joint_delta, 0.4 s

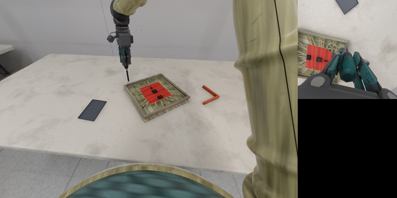R joints 144 -12 36 76 -9 -68 96, 735 213 966, -4 5 -100, 84 55 -1, 27. Torso joints 406. Base. Head 6 44. Camera 132 9 1258, 71 8 -70, 11 -99 0

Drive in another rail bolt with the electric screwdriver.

R501494502508503511505474 B500500500
